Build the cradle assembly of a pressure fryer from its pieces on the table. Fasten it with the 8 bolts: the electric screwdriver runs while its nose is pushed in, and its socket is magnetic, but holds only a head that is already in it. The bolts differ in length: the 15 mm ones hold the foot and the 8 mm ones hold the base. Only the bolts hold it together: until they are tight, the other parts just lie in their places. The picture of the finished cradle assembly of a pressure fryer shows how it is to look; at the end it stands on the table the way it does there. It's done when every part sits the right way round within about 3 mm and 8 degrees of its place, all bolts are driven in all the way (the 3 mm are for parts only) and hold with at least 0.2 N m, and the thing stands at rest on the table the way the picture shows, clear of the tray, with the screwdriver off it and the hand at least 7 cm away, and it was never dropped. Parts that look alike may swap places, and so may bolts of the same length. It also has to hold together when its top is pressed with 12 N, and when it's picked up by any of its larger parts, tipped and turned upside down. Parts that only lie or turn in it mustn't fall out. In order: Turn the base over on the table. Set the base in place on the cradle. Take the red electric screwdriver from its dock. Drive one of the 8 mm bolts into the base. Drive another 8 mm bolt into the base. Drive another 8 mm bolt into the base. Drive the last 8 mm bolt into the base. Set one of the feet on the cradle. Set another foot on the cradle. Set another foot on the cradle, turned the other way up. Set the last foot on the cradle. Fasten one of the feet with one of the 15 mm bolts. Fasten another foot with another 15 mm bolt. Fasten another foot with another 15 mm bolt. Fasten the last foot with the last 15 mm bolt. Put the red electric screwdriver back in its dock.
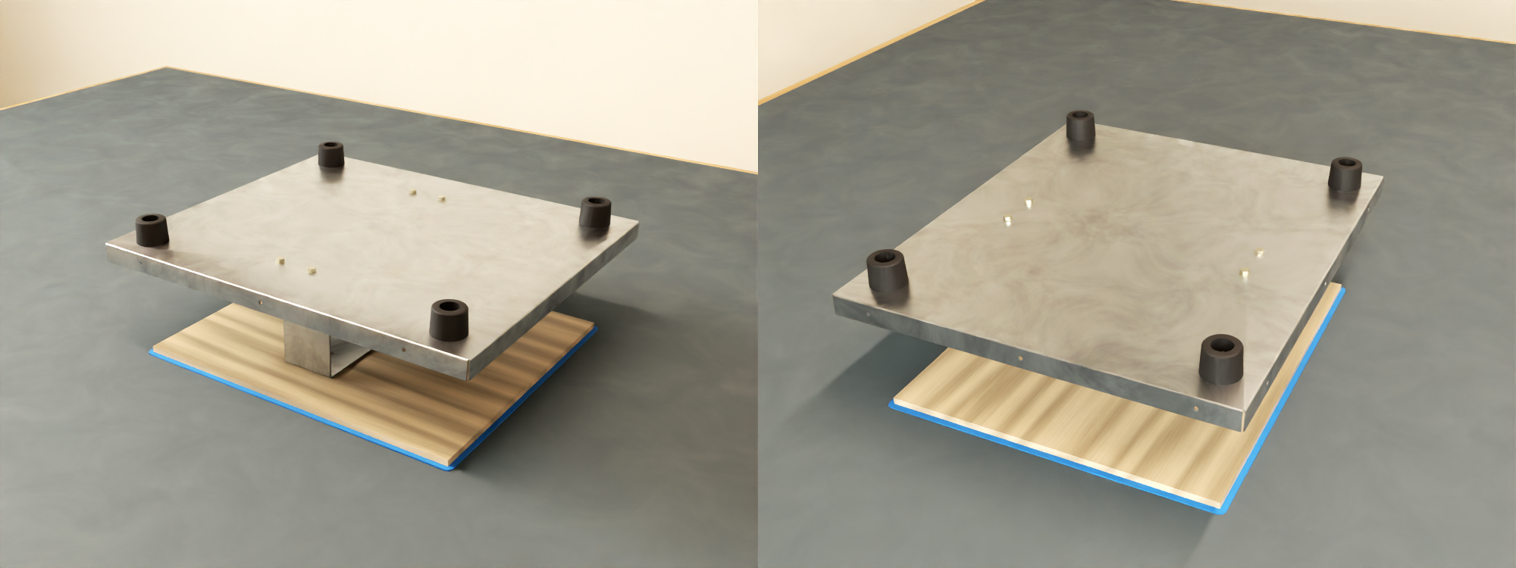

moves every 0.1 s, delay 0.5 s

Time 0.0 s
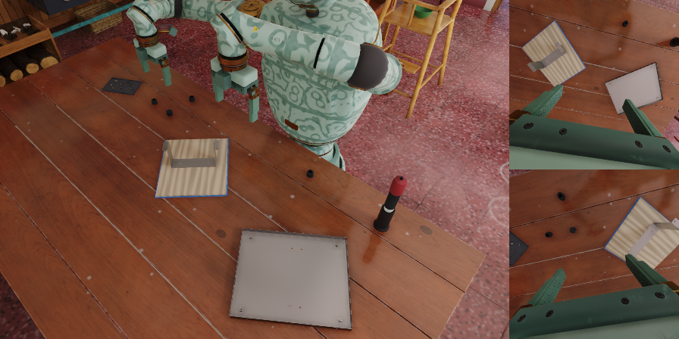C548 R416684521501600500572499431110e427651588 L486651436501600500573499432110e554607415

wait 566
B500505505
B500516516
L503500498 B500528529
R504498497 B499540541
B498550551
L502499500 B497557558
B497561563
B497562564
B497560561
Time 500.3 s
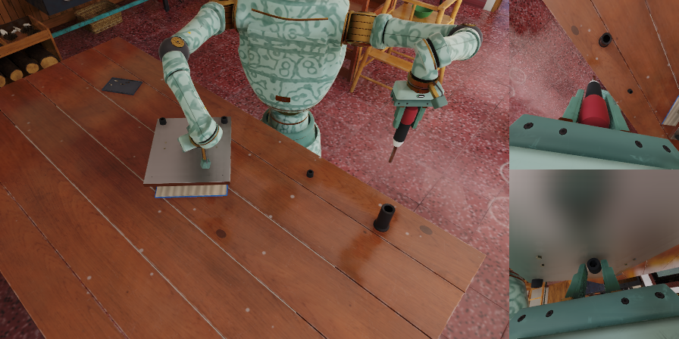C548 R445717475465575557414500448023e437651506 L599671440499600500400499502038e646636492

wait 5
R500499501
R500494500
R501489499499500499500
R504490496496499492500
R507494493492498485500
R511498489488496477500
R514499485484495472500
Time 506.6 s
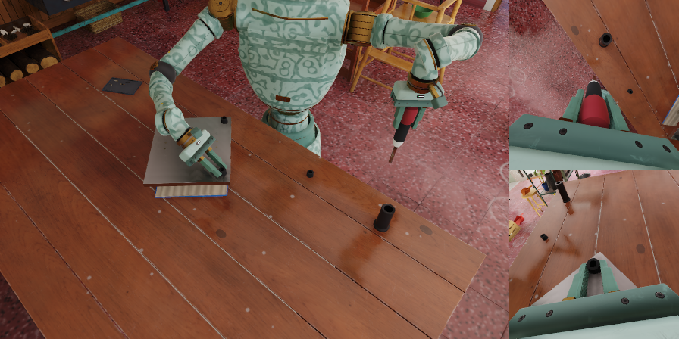C548 R473717442569562462451500413023e417688533 L599671440499600500400499502038e646636492

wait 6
R499501500
hold
hold
R499502500
hold
R499503500500500500513
hold
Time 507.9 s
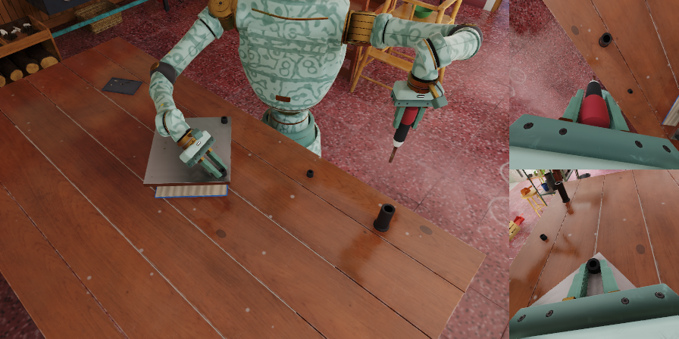C548 R473717441569562462451500413023e418688533 L599671440499600500400499502038e646636492

hold
hold
hold
hold
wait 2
R499500501
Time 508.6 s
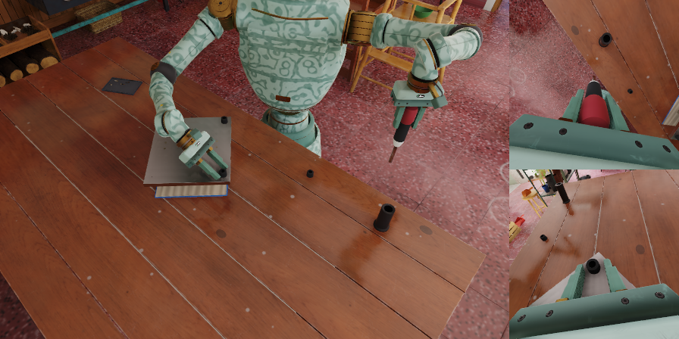C548 R473717441569561462451500413036e418688533 L599671440499600500400499502038e646636492

R499494502
R497485503
R493475504
R491474505
R492479505
R495487504
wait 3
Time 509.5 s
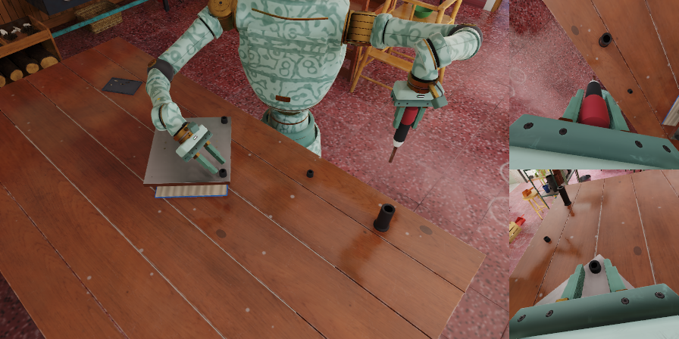C548 R470709443569562462451500413036e415684534 L599670440499600500400499502038e646636492

hold
R500499501
hold
hold
hold
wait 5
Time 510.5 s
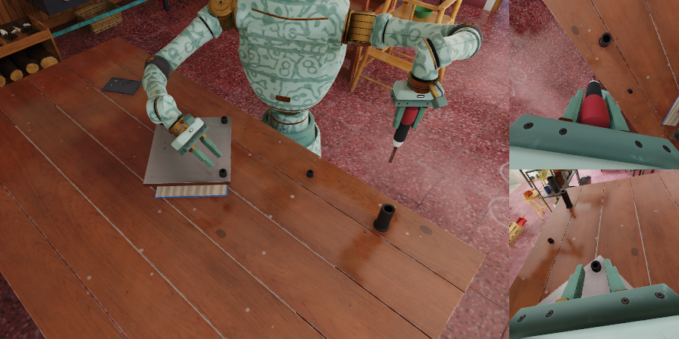C548 R469706444569561462451500413036e413683534 L599671440499600500400499502038e646636492

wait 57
R504499501500500501500
R509499502501499502500
R520499505501498503500
R533499508502498505500
R543499510502497507500
R547501512502496508500
R549503512503495508500
R549504510503495508508
R549506510503495508500e526498475
R548510512503496508500
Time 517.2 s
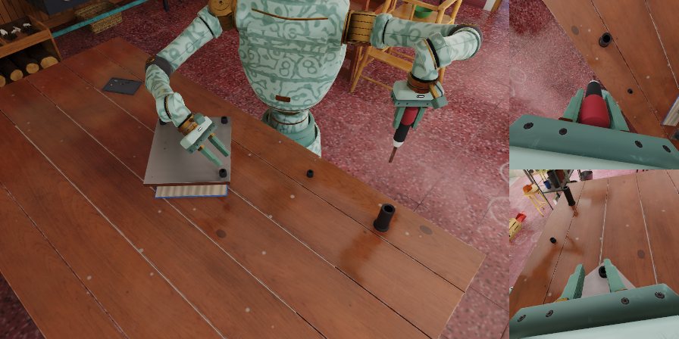C548 R479706446566566465454500411036e416682530 L599671440499600500400499502038e646636492

R547512512503496508500
R548513512503495508500
R547516511503495508500
R547520512503495508500
R546522511503495507500
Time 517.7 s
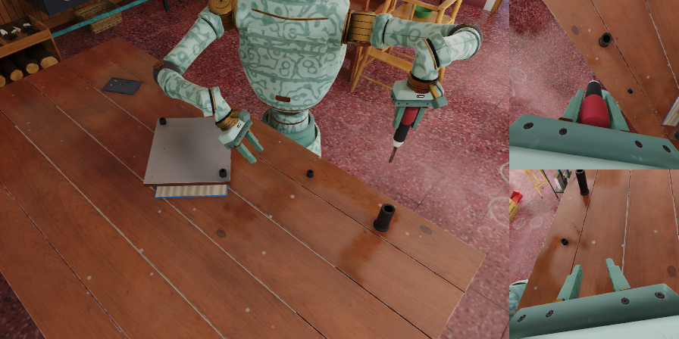C548 R505709451558577474462498408044e428680518 L599671440499600500400499502038e646636492

R547523510503495507500
R539524509502496506500
R528526507501497504500
R515524504501499502500
R505519502
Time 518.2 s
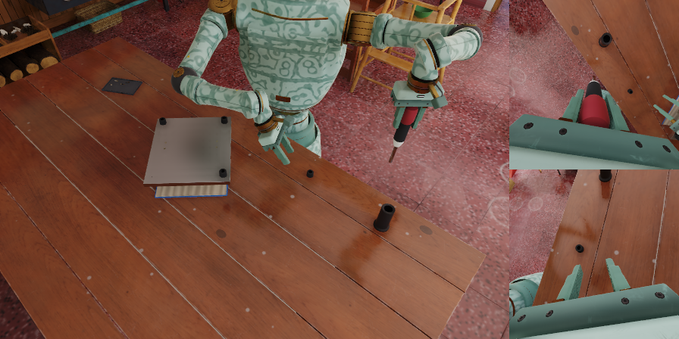C548 R528717456549586483469499405044e443679509 L599671440499600500400499502038e646636492

R500511501
R499504501
hold
hold
hold
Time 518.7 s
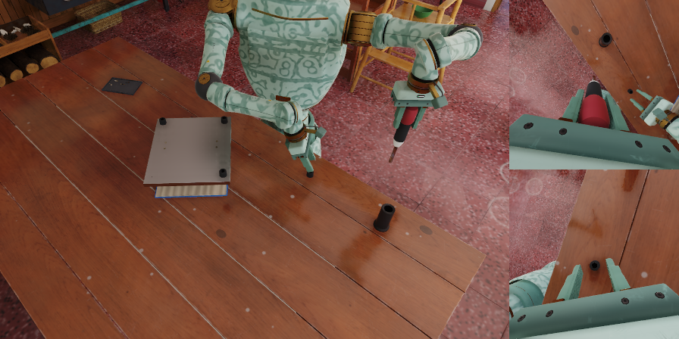C548 R546730460541590490475500403044e461681504 L599671440499600500400499502038e646636492

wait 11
R500502501
R499506502
R499510503500499500497
R500513502e502511504
R500513502500500500500
R500510501500501500497
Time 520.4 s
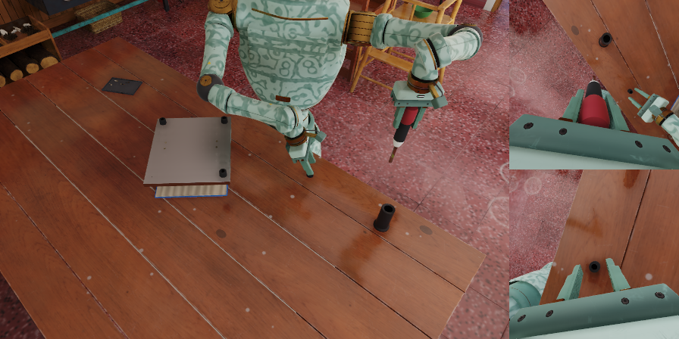C548 R546734460541590489475500403044e462683505 L599671440499600500400499502038e646636492

R499507501
R500503501500500500497
hold
hold
R499499500499500500497
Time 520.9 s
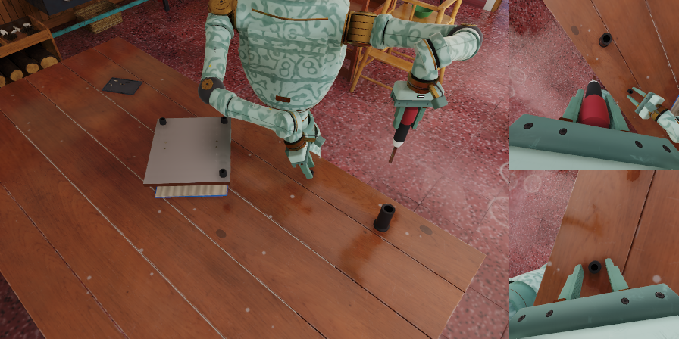C548 R546740461542590490475500403038e462687507 L599671440499600500400499502038e646636492

hold
R500499501500500500497
hold
R500499501500500500497
hold
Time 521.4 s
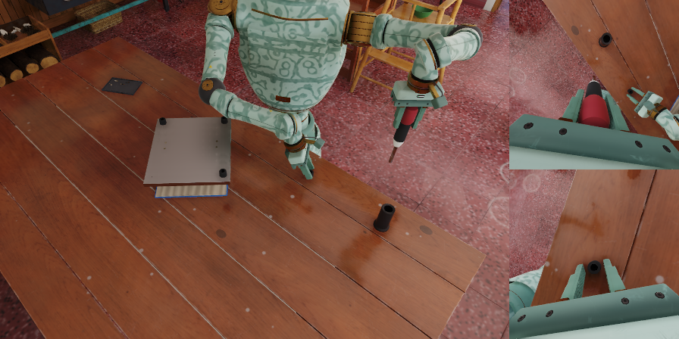C548 R546741461542590490475500403032e463688507 L599671440499600500400499502038e646636492

R500499500500500500497
hold
R500500501500500500497
hold
hold
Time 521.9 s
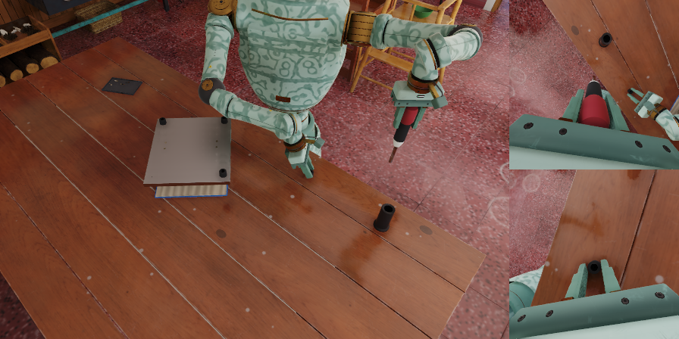C548 R545741461541590490476500403026e462688507 L599671440499600500400499502038e646636492

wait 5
R499496500
R499490500
R499485500
R500485501
R500489502
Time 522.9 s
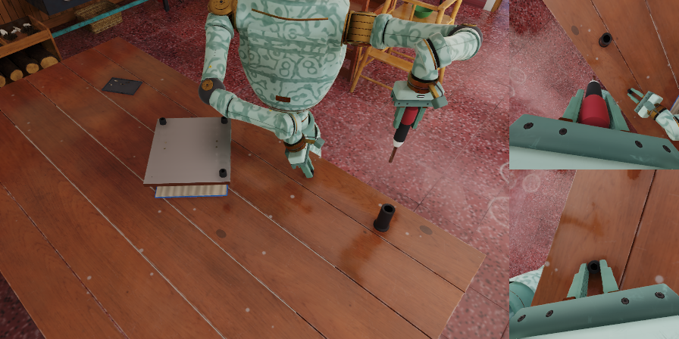C548 R546741461542590490476500403022e462688507 L599671440499600500400499502038e646636492

R500494501
hold
hold
hold
hold
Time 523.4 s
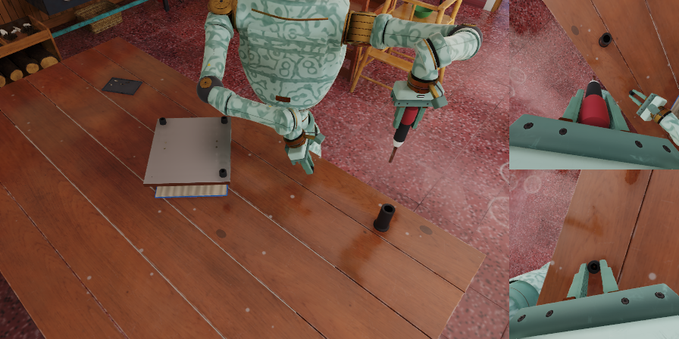C548 R545735461541590490475500403022e461685505 L599671440499600500400499502038e646636492

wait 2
R497498501
R492496501500502500500
R483492500500504501500
R472485499501507501500
R462479498501510501500
R455478496501511502500
R451478494501512502500
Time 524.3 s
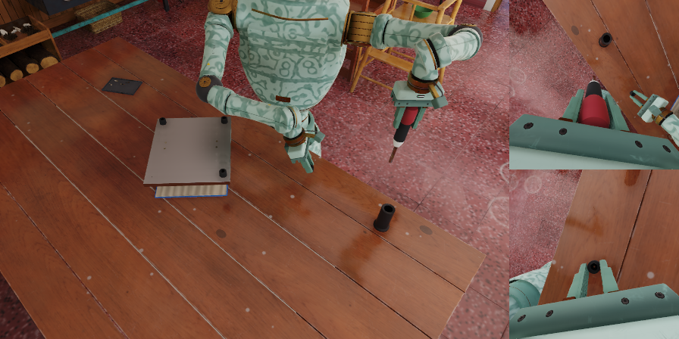C548 R544734461541590489475500403022e460684505 L599671440499600500400499502038e646636492

R449476493501512501500
R449474493501512501500e466487513
R449474494501512501500
R449477495501513501500
R448480496500513501500
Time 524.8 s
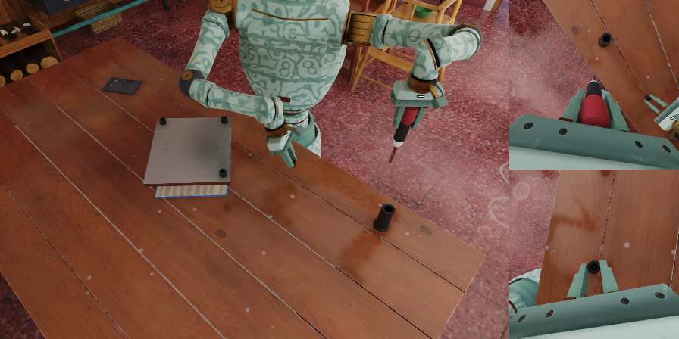C548 R526726459537592484460500408022e447680507 L599671440499600500400499502038e646636492

R447482498500512501500
R446485499500512501500
R445487498500512501500
R445491497500512501500
R446494496500512500500
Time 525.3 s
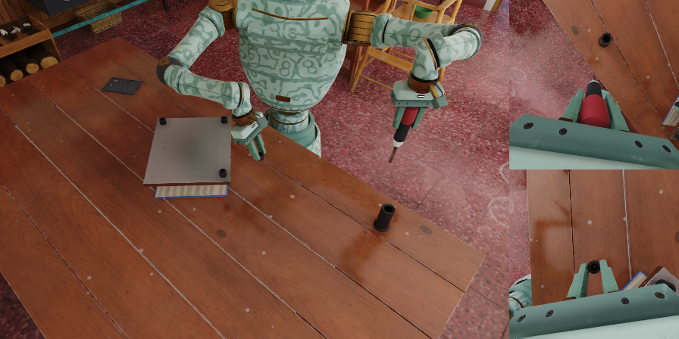C548 R497712456531592476439500421022e426672516 L599671440499600500400499502038e646636492

R446496495500512500500
R447498495499512500500
R447500495499513500500
R445503496499513500500
R445503495499512500500
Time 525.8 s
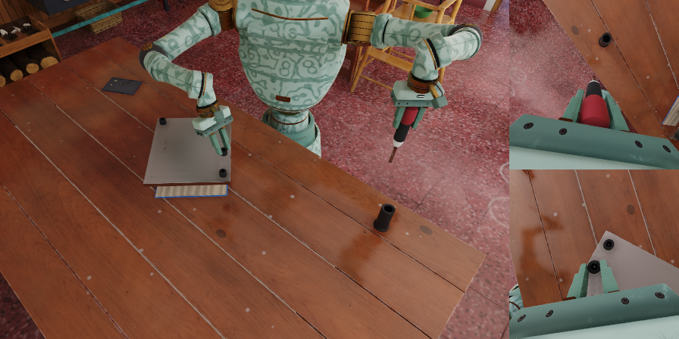C548 R471707454525592471424500435022e414668526 L599671440499600500400499502038e646636492

R446502495498512500500
R447500496498512499500
R450502497498511499500
R460511497499509500500
R472517497499506500500
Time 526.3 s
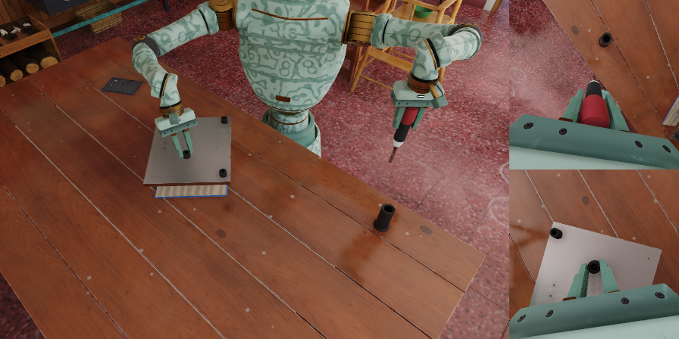C548 R439707451517592464410500456022e405666539 L599671440499600500400499502038e646636492

R487517498
R496513500
hold
R500501501
hold
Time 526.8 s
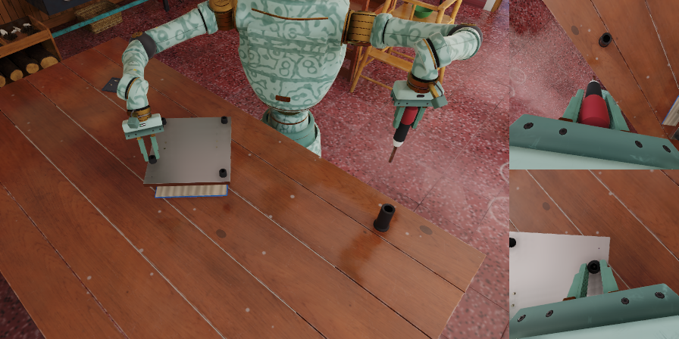C548 R417711449512591460404500471022e402666543 L599670440499600500400499502038e646636492

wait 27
R501499497
R502500493
R503500489
R505500487
R506500486
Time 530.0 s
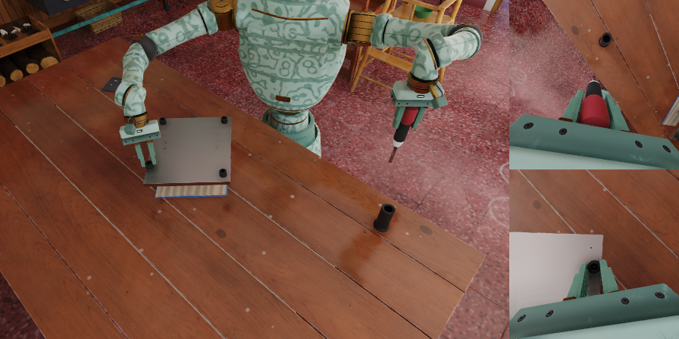C548 R414715449512590459404500472022e403669544 L599671440499600500400499502038e646636492

R505500487
R503500491
R502501496
R500500499
R499500500
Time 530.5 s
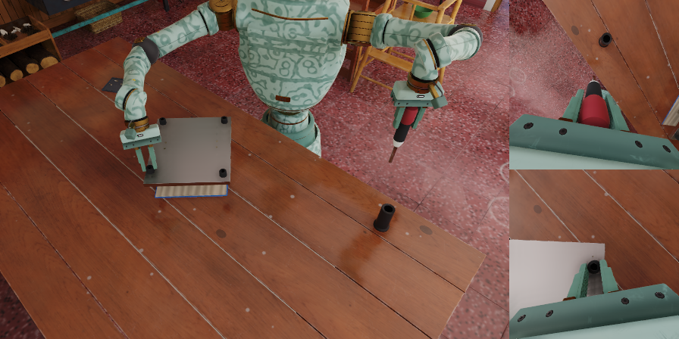C548 R417716443512591459404500472022e406669538 L599671440499600500400499502038e646636492

hold
hold
hold
hold
hold
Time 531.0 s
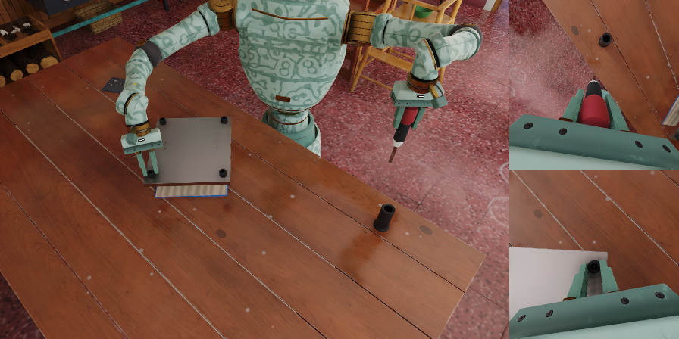C548 R417716440512590459404500472022e408669535 L599671440499600500400499502038e646636492

hold
hold
R500500501
R501501501
R501502501
R500501500
R500501500
R500501500
R500501500500500500514
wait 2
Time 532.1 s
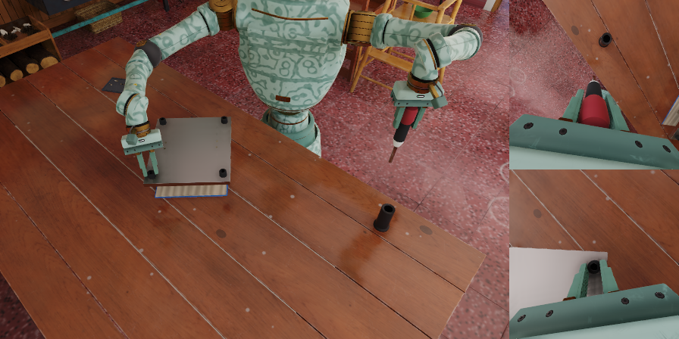C548 R417717440512590459404500472022e408670535 L599671440499600500400499502038e646636492

hold
hold
hold
hold
hold
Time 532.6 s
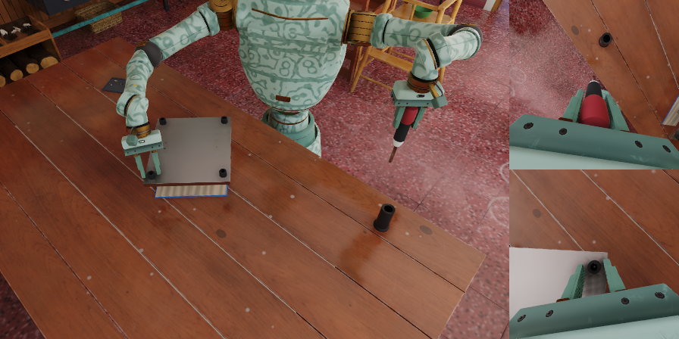C548 R417718440512591459404500472036e408670535 L599671440499600500400499502038e646636492

hold
R499494502
R499487504
R498479507
R498475510
R497477509
R499483508
R499490505
R500496502
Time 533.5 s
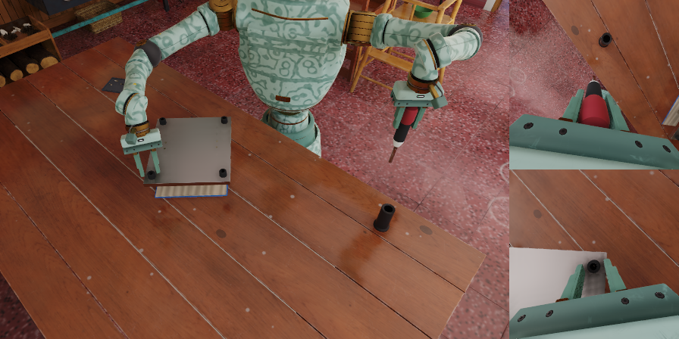C548 R417715440512590459404500472036e407669535 L599671440499600500400499502038e646636492

hold
hold
hold
hold
hold
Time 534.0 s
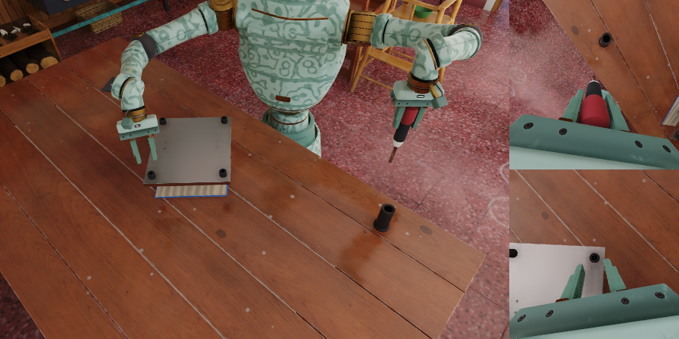C548 R416706444512590459404500472036e404664539 L599671440499600500400499502038e646636492

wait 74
B499498497
B497494488
B494488475
B491482462
B489476451
B486471442
B483468433
B481465426
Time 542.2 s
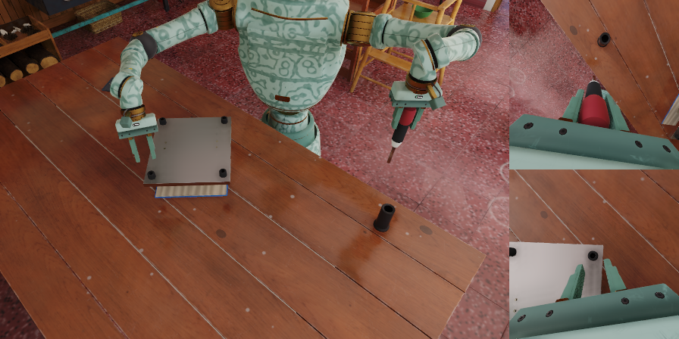C548 R412705448511591459403500475036e401664545 L595671440499600500400499504038e640636490

B481463423
B480462421
B480462422
B481463424
B483466430
